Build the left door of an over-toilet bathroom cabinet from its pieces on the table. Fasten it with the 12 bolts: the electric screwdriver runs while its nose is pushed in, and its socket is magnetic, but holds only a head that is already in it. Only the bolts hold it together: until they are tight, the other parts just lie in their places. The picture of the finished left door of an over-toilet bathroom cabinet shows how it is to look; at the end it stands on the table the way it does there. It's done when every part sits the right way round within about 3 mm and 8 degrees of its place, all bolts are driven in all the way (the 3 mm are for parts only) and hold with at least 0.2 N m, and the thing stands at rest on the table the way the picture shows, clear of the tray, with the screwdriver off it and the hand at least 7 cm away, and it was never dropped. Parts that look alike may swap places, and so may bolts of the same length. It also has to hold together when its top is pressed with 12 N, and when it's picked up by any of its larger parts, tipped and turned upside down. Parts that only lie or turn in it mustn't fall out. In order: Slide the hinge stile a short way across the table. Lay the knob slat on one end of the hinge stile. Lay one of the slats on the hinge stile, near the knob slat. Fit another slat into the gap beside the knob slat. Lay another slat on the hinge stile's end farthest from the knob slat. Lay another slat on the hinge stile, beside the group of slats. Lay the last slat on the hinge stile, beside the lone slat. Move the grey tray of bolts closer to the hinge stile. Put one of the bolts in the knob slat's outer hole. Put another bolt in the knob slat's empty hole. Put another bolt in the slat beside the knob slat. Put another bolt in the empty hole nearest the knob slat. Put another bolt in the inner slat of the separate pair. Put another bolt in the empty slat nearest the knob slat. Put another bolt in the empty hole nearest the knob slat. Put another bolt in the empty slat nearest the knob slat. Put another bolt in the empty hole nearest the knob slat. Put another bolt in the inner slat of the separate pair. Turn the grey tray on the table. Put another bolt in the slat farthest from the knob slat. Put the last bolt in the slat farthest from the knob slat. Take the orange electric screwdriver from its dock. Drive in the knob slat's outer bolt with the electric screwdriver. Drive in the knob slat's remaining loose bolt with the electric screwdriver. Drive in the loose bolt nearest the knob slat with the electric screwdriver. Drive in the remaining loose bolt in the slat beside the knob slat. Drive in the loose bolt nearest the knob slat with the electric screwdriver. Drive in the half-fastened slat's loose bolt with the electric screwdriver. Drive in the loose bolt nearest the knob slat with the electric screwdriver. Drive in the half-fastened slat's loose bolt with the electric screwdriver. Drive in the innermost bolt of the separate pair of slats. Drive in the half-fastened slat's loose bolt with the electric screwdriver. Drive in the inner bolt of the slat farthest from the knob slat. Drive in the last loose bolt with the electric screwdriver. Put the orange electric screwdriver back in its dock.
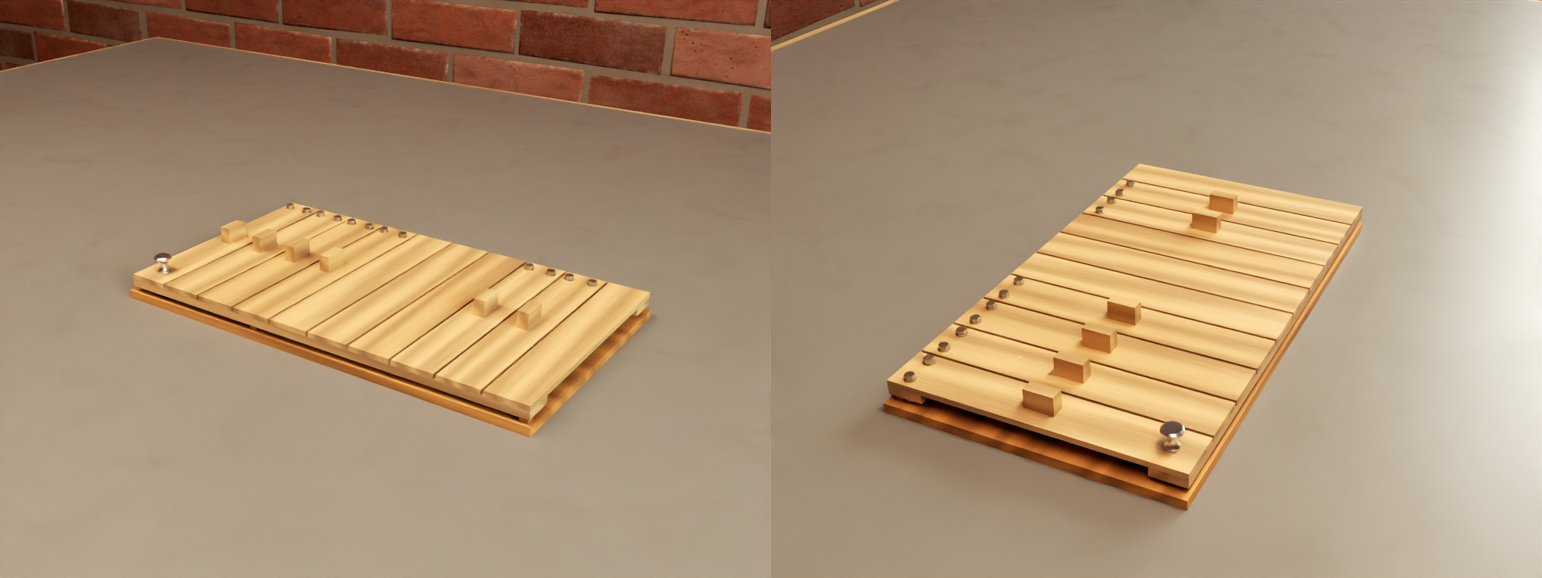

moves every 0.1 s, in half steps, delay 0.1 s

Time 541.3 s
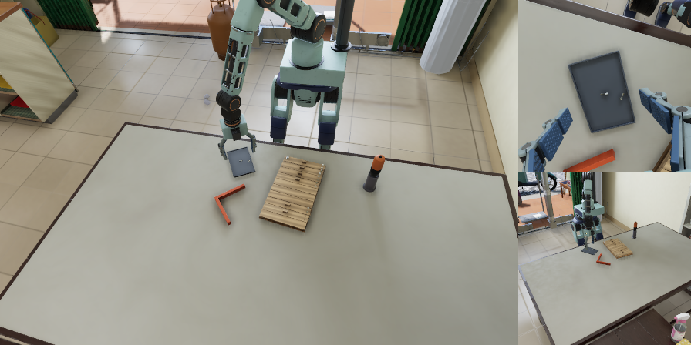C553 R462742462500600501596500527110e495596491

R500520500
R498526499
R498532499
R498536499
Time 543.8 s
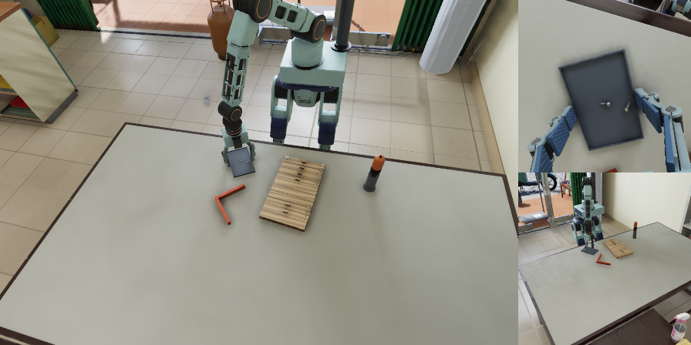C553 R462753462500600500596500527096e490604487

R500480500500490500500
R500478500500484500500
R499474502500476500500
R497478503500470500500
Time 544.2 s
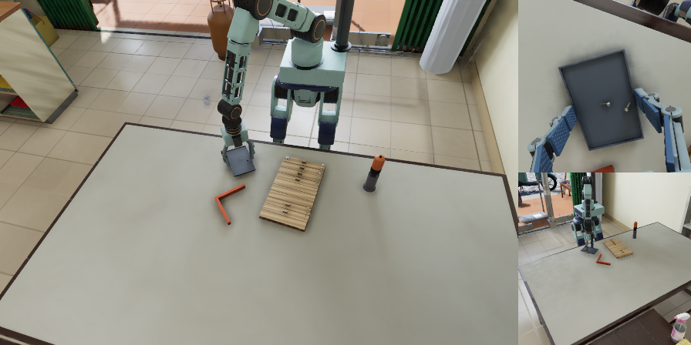C553 R461751462499600500594501534096e490602488

R492484502500464500500
R492492502500460500500
R490494502500456500500
R492494502500456500500e486502511
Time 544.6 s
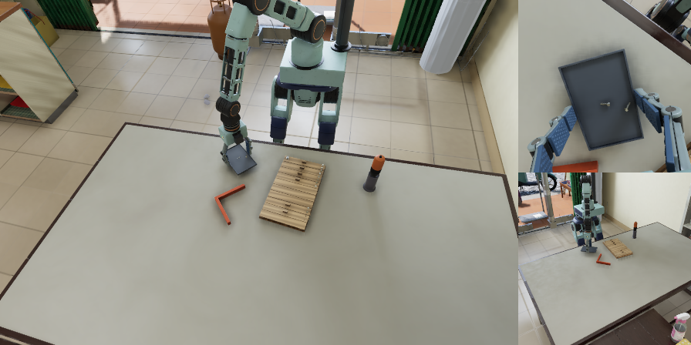C553 R460748462499600500581501558096e488600492

R492494502500456500500
R492494502500456500500
R490494502498456500500
R490494500498456500500
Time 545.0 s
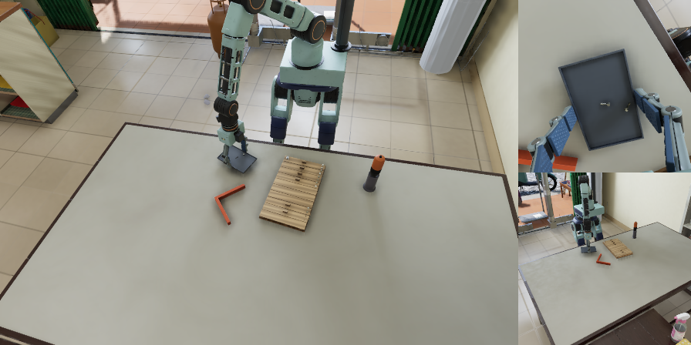C553 R457749462499600500557500582096e485601494

R490496502500458500500
R490498502500460500500
R492502502500466500500
R494506501500472500500
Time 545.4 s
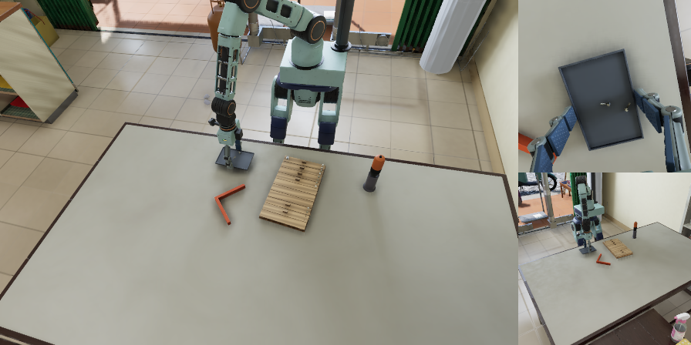C553 R455749462499600500526501596096e481602498

R498508500500478500500
R498508499500486500500
R498508499500492500500
R498508500
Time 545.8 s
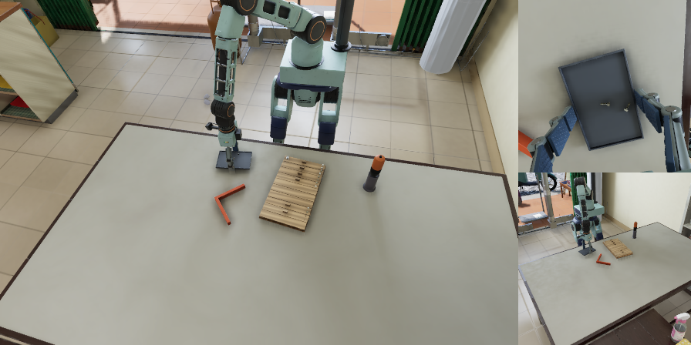C553 R454752462499600500509500600096e478605498

R500504502
hold
hold
hold
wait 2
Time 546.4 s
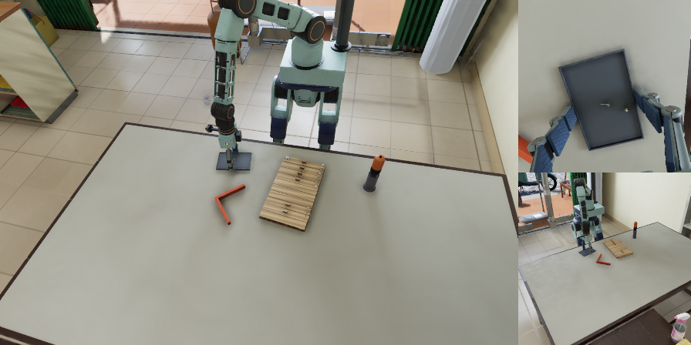C553 R454753462499600500508500600096e478606498

hold
R500498500
R500500500
R500502500
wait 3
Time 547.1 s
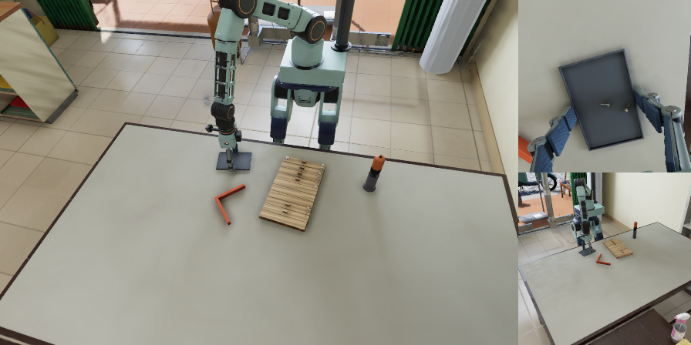C553 R454753462499600500508500600096e478606498

hold
R500506500498498500520
hold
hold
R500502502500500500500
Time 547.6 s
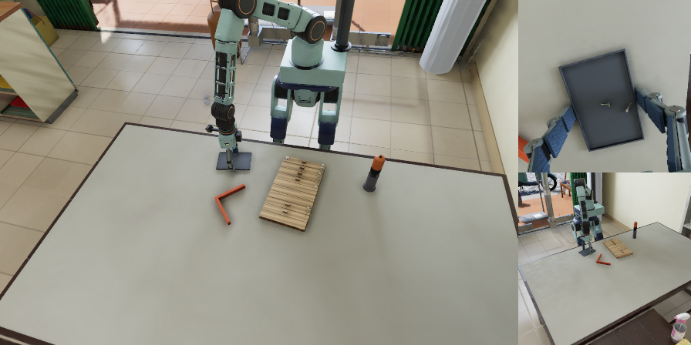C553 R453754462499600499507501600115e477607498

hold
R500500500
hold
hold
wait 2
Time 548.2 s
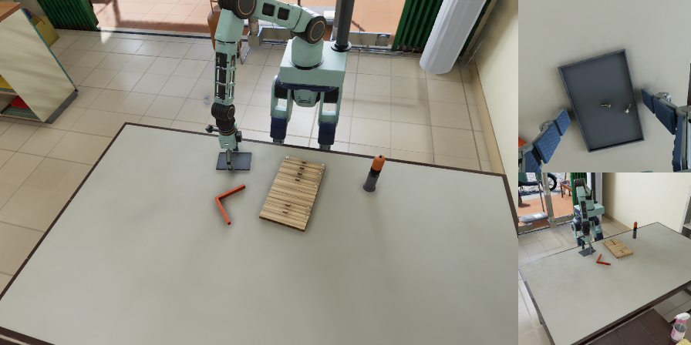C553 R454754462499600499507501600116e477607498

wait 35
R500496500e505496495
R500486500
R500478500e501478498
R500480500
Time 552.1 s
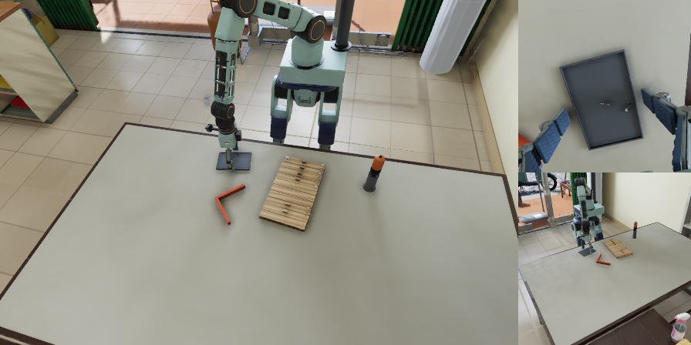C553 R454752462499600499507501600116e478605497

hold
hold
hold
R500498500
hold
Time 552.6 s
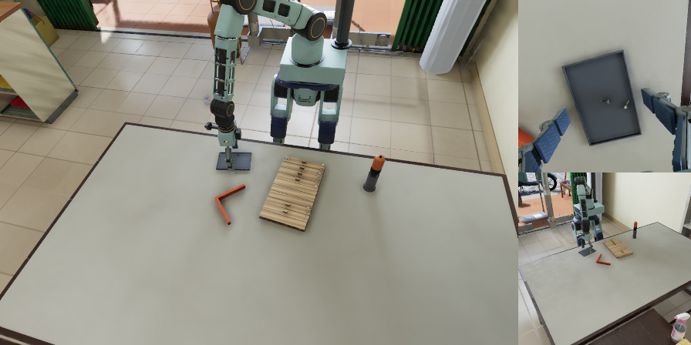C553 R454751462499600499507501600116e478603497

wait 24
R500498500
R500492500
R500482500
R500470500500502500500
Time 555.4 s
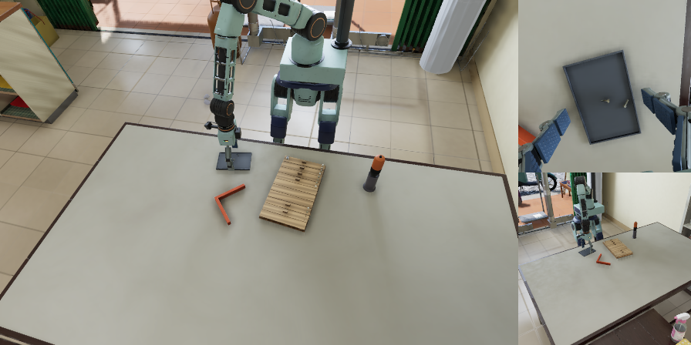C553 R453749462499600499507501600116e478602498

R498462500500504500500
R498456500500512500500
R498460500500524498460
R500474498500534500460
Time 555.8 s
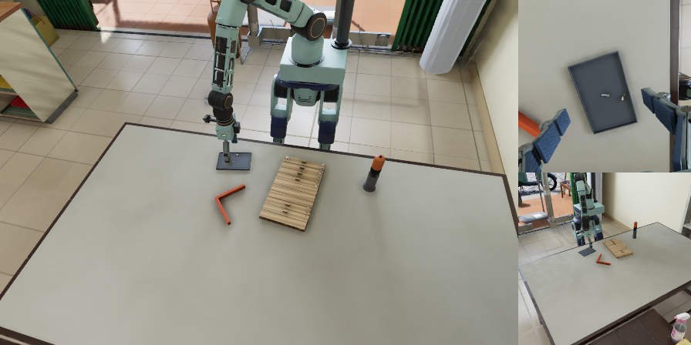C553 R453740462499600499517501599116e482595502

R501488498502544500460
R503496495502550500460
R501498496500554500460
R501500496498554500460
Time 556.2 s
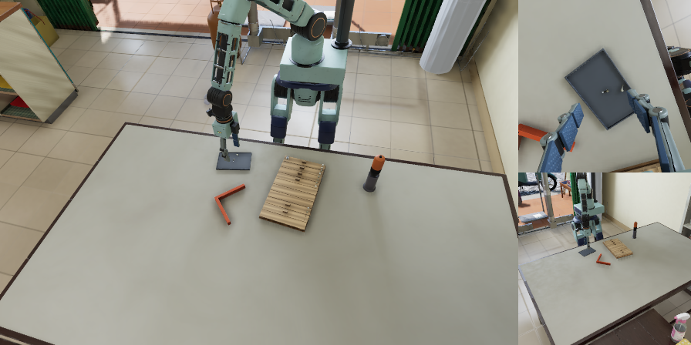C553 R454738462499600500547500588068e485594500

R499500496500554500460
R499500496500554500465
R500502498500554500500
R500502500500554500500
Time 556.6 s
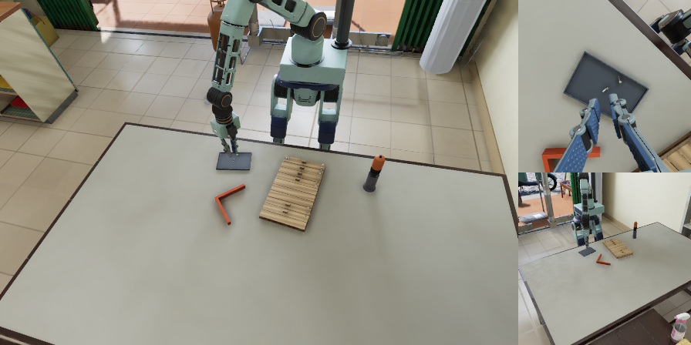C553 R454738461499600500582501557012e488594495

R498502499500554500500
R498500499500554500500
R499500502500554500500
R499500502500554500500
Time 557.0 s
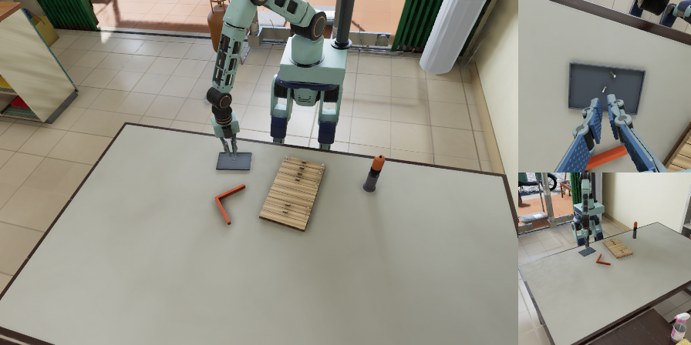C553 R454738461500600500597500524012e490594493

R499502502498552500500
R499502504496550501500
R499500506492546500500
R499502506482536502500
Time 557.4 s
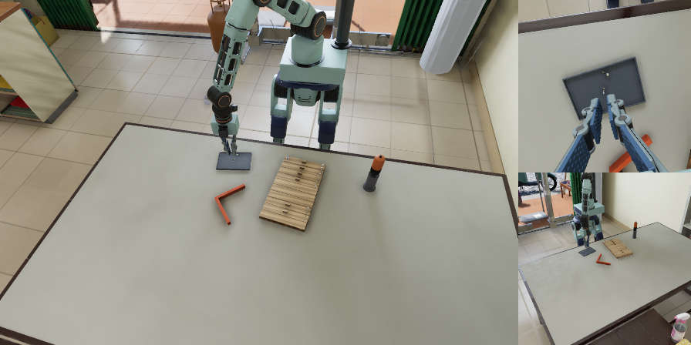C553 R455739462499600498599501484012e493594491

R499504506475526506500
R500504508471514509500
R502504508469504509500
R502504508469500509500
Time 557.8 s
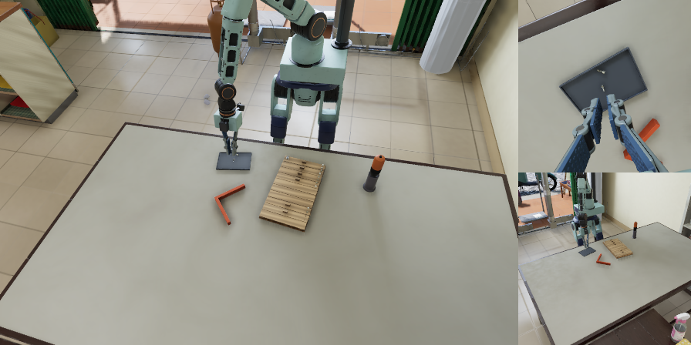C553 R455740463493598480595500468012e486591501

R502506510469500509500
R502504508467500510500e404548642
R502500501471498509500
R500496498481498506500
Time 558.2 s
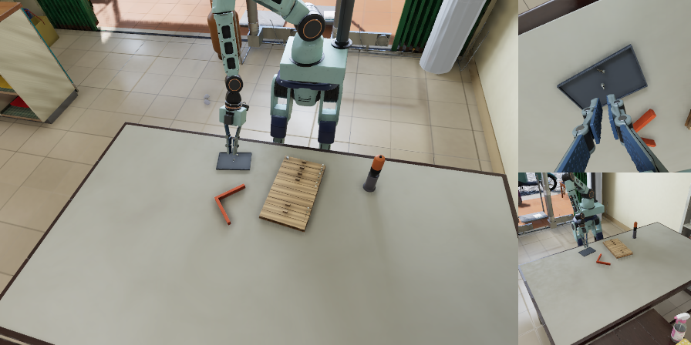C553 R455741465485590459594500467012e468596527

R501500498490500502500
hold
R500500500
hold
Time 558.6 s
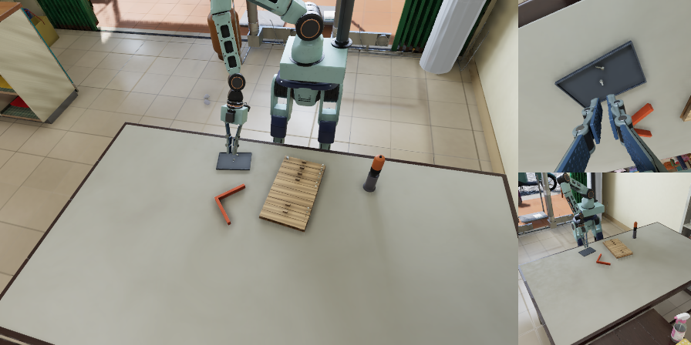C553 R455741465483587453594500467012e463601537

hold
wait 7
R500502500496498501500
R500506500492498502500
R500514502483500506500
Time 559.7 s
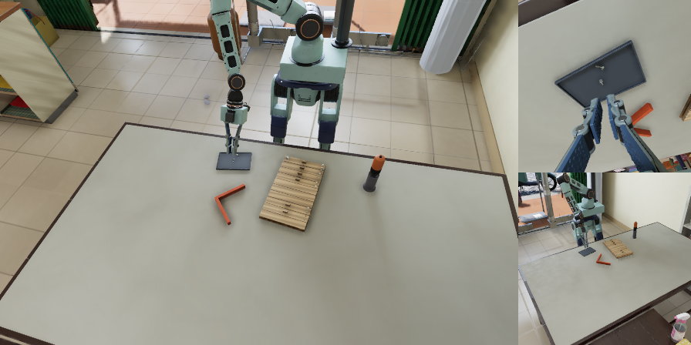C553 R455741465483586452595500467012e462602539

R503520503474500510500e454596603
R503524505466500512500
R503526503460500513500
R500526502460500511500
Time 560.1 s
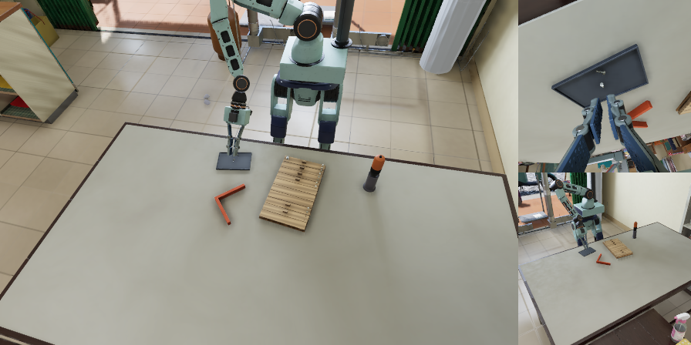C553 R455745466478576438595501468012e454620558

R500524502465500510500
R500522502477500507500e525610580
R500520502487500505500
R500514500
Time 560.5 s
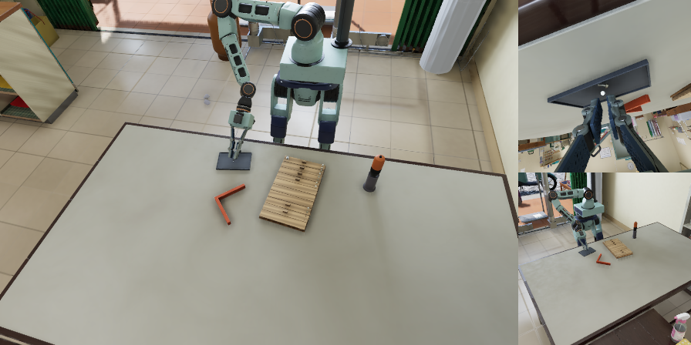C553 R455751466473557422595500467012e456650582

R502508500
hold
R500502500
hold
hold
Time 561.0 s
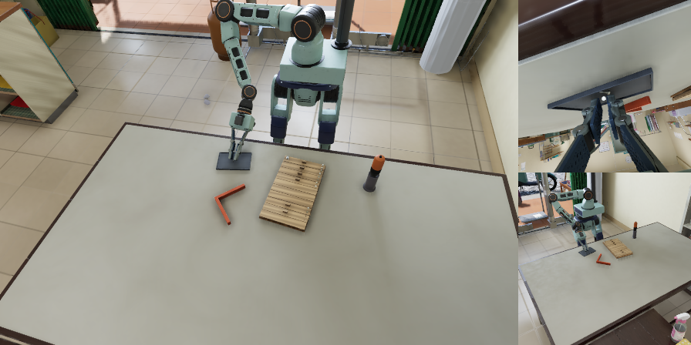C553 R455753466473555421595500467012e457655584

hold
hold
R500502500500500500494
R500502500500500500494
R500502500500500500494
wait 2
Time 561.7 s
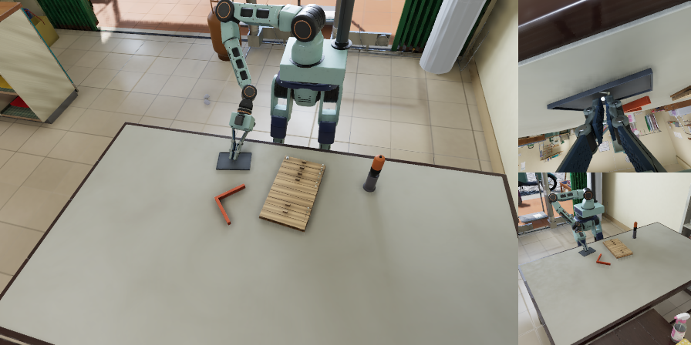C553 R455753466473554421595500468006e457655585

hold
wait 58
R500500500502500500500
R500494500
R500488500507500496500
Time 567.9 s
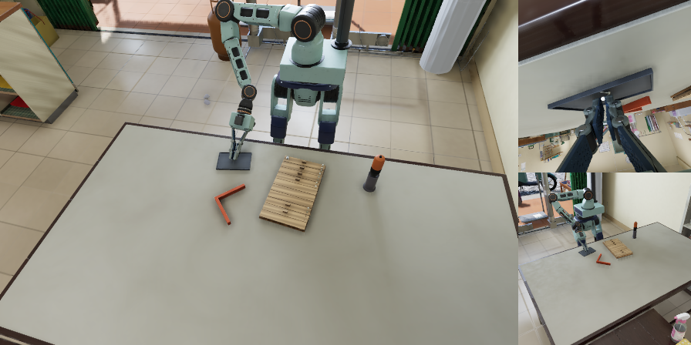C553 R455753466473555421595500467006e457655584

R500478498517500494500
R499474494529500491500
R498472492538500487500
R498470490546500485500
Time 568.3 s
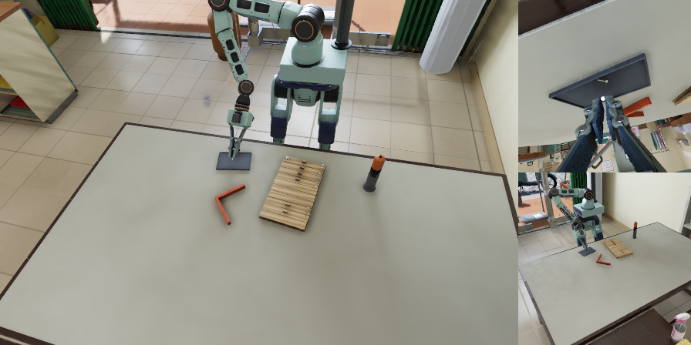C553 R455747466477571434595500468006e453628565

R498474490550500484500
R497474486548500485500e583352317
R498476484538500487500
R501480485530502489500
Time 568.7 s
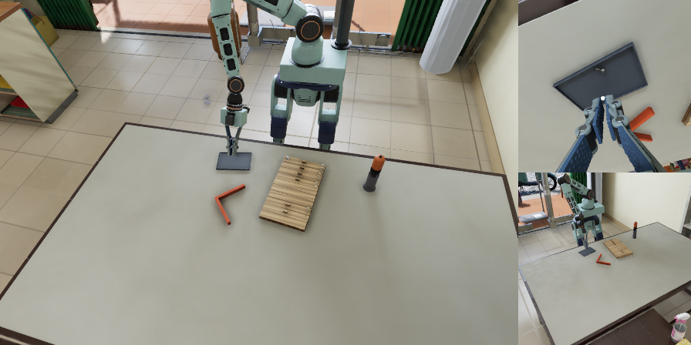C553 R455742463487591460595500468006e467598528

R501484487529502491500
R510486479527504492500
R519490469525506492500e602486376
R528492461525510492500e596500391
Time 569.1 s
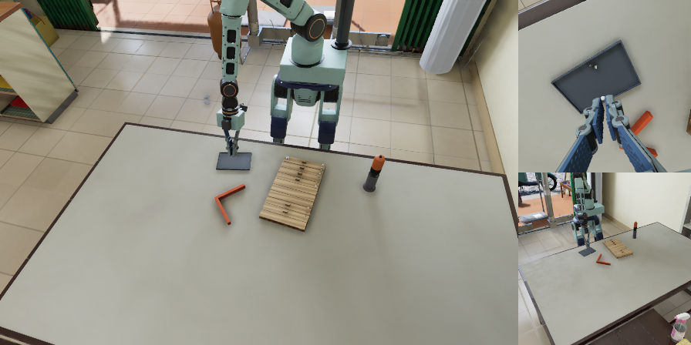C553 R457739460492597476594499466006e483591507

R545494446521516495500
R566496431518520496500
R576496423513522495500
R576496419511522495500
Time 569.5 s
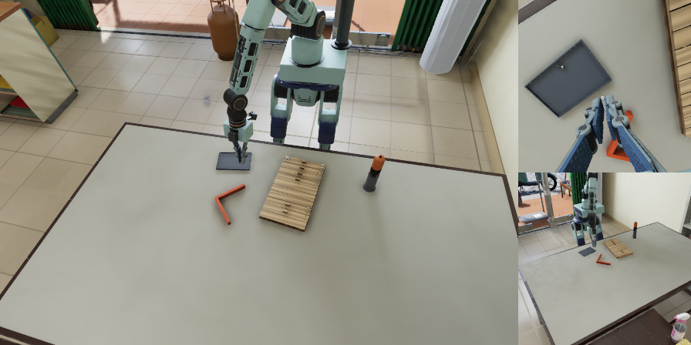C553 R469737447496599490589499454006e504592486

R576500419511522495500
R577504416509522494500
R575506415509524494500
R573508415509524494500
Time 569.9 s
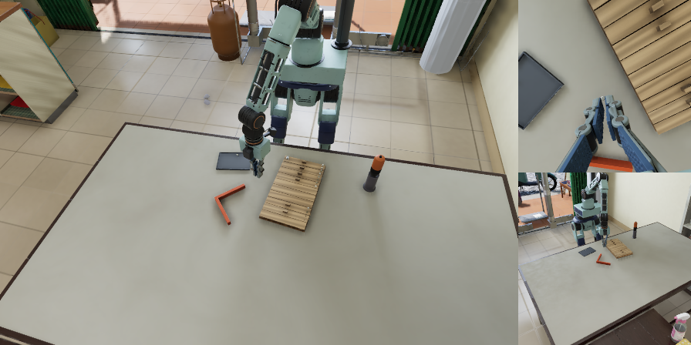C553 R486737428499600499580500440006e521599473

R573506417508522492500
R574504419506522492500
R570502420506522492500
R572502422506522490500
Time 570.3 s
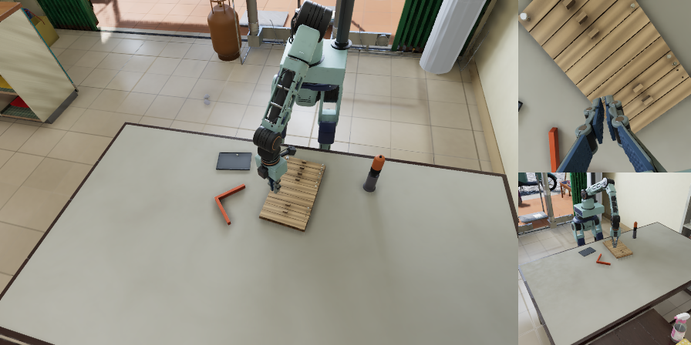C553 R502738410505600506568501427006e532610465

R573504424506524490500
R570506430504522491500
R561508436502520491500
R547512448503516493500
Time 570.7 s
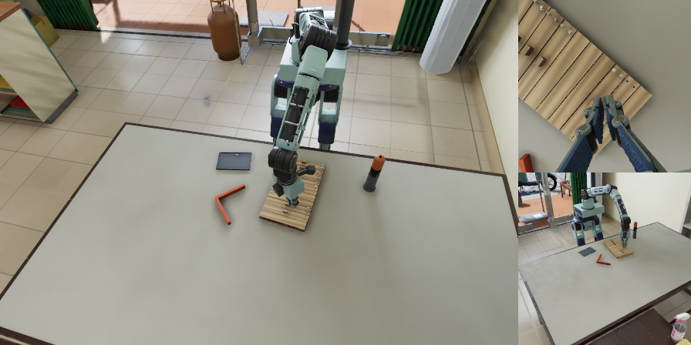C553 R518738394513599509555501416006e535623459

R530518462501510496500
R517520476499506496500
R506516488
R500512498500502498500
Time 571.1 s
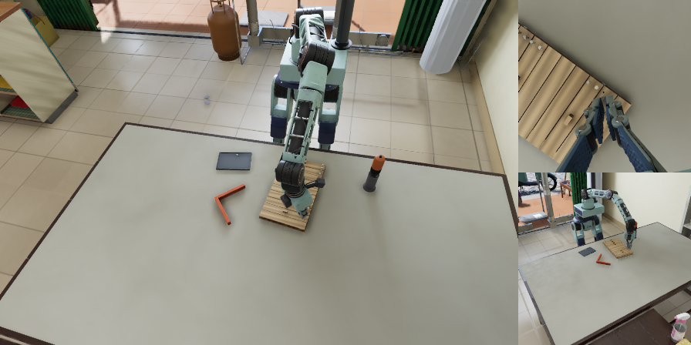C553 R524742386516598510549501413006e534636456

hold
hold
R500500500498500500500
hold
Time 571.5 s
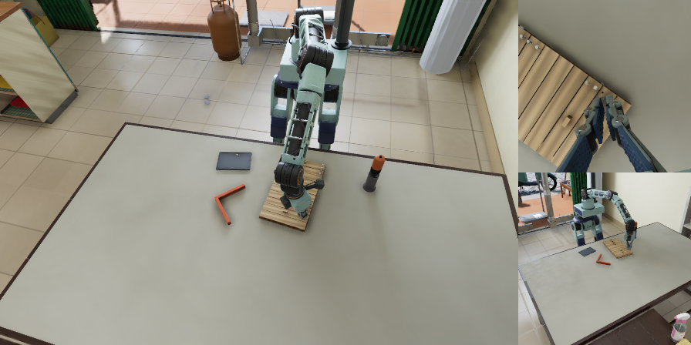C553 R524743387517598510548500412006e534636456

hold
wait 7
R502502500
R505506503
R507510504
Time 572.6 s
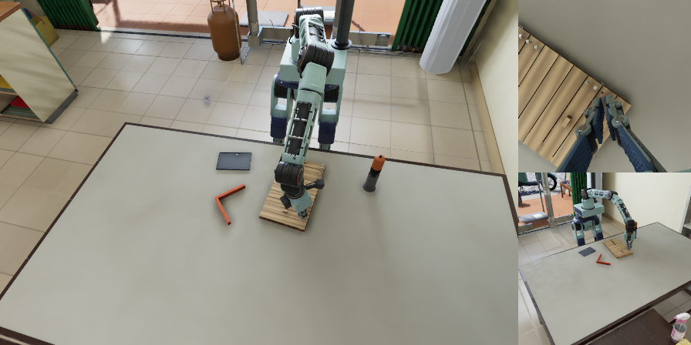C553 R524743387517598509548500412006e534636456

R507510504
R505508505
R502508501
R500508498
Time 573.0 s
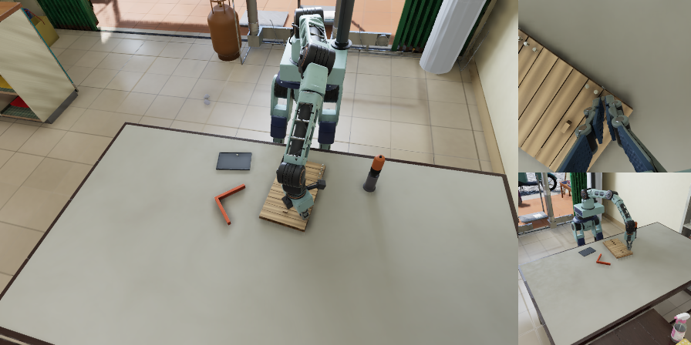C553 R525745388517598509548500412006e535636456

R498510499
hold
hold
hold
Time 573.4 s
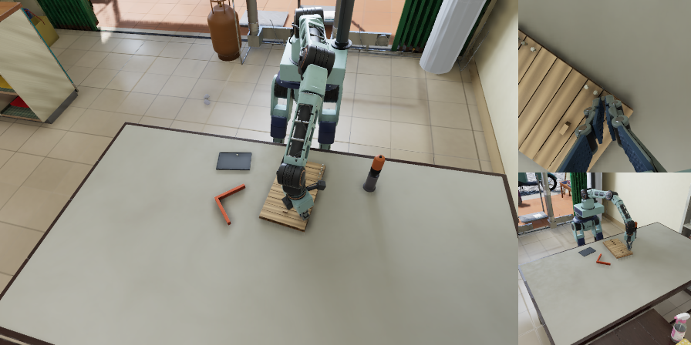C553 R525746387517598509548500412006e535637455

hold
hold
hold
hold
R498502500
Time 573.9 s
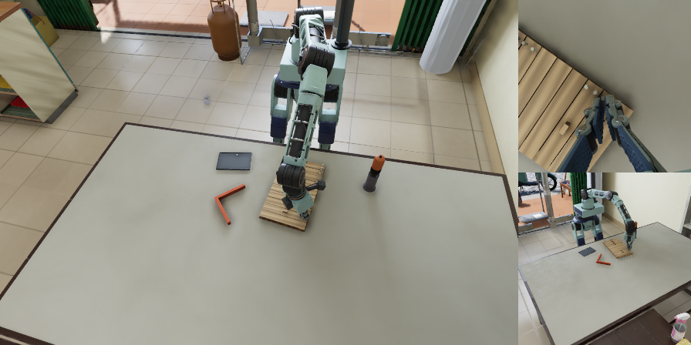C553 R525746387517598509548500412006e535637455

R498496500
R500494500
R502496500
R502504501
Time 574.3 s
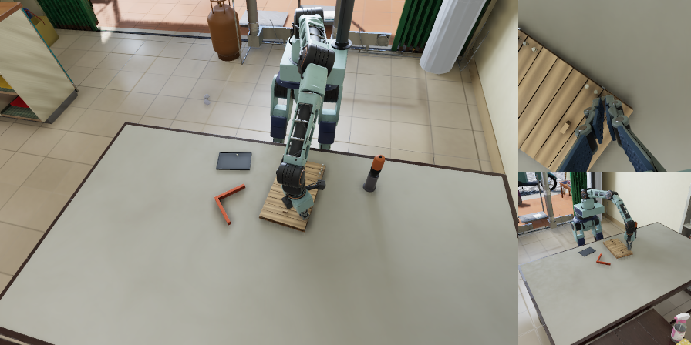C553 R525745387517598509548500412006e535636455

R500508502
R500508502
hold
hold
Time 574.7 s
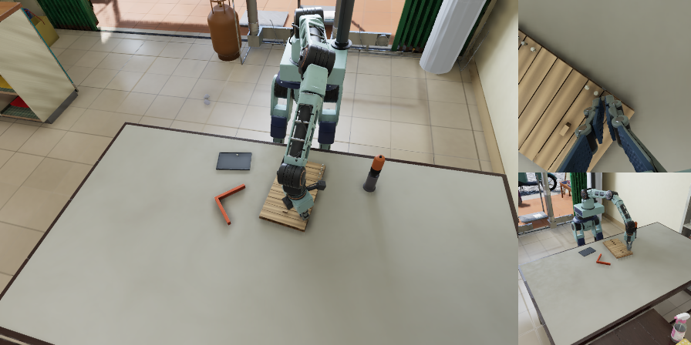C553 R525747388517598509548500412006e535637455

hold
hold
hold
R500500500500500500505
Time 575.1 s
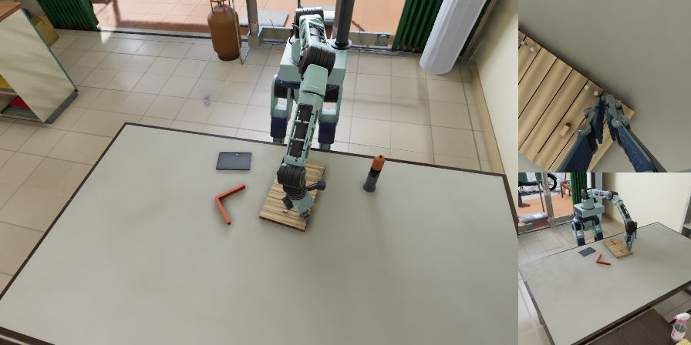C553 R525747388517598509548500412006e535637455

hold
hold
hold
hold
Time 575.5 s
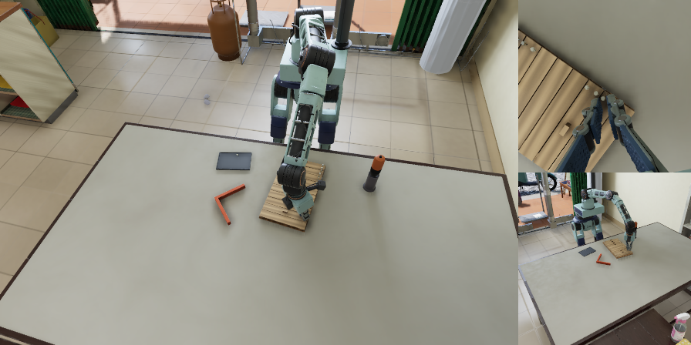C553 R525747388517598509548500412011e535637455

hold
hold
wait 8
R500498500
R500492498
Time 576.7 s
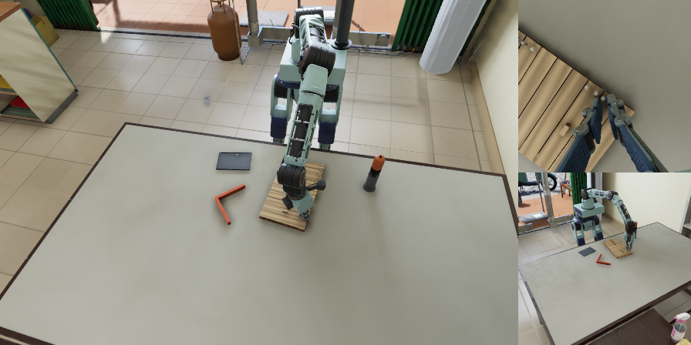C553 R525747388517598509548500412011e535637455

R500486500
R496478507500504502500
R488476517499508502500
R477474532496514507500
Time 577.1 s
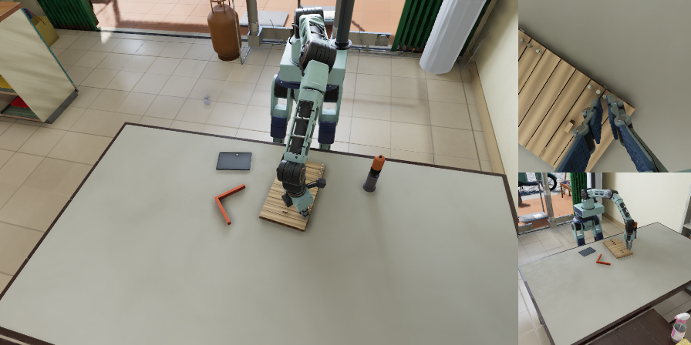C553 R524742389516598508545500411011e536631457

R464476549496520511500
R453480562495528514500
R441486573496534517500e527432529
R431490582496538519500
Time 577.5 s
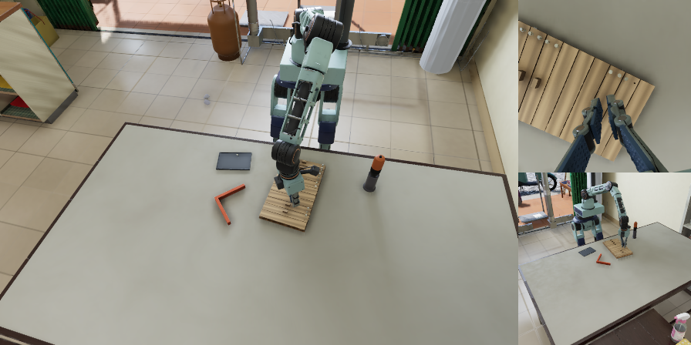C553 R516739400509600502530499404011e539618461

R429494584497538521500
R432496586499538523500
R437498584501538522500
R436500585503540522500
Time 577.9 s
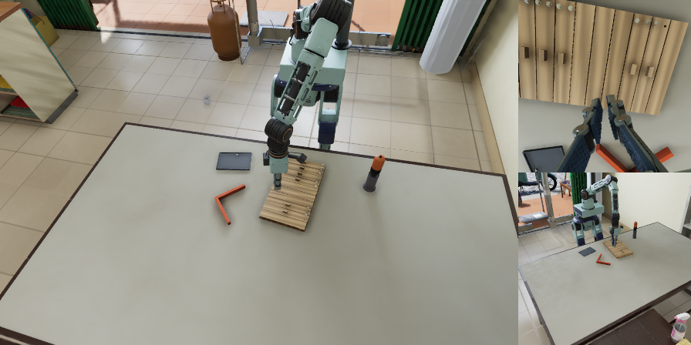C553 R499738420491600499497499400011e545605468

R434502587505540521500
R437500584507538521500
R441500582507538521500
R441502582509540521500
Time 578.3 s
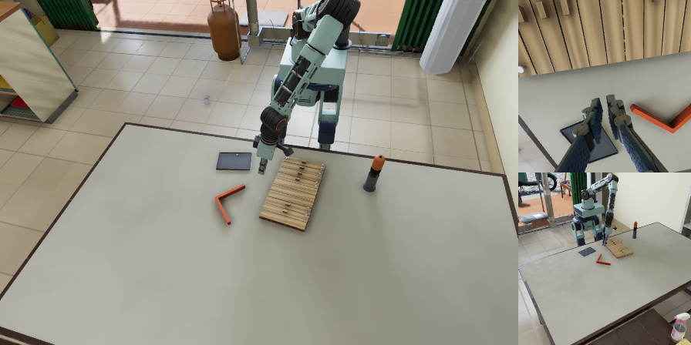C553 R485738439477597508468500405011e551605468

R440502578511540520500e532544480
R436502577511540520500
R439502574512538518500
R442504569512534516500
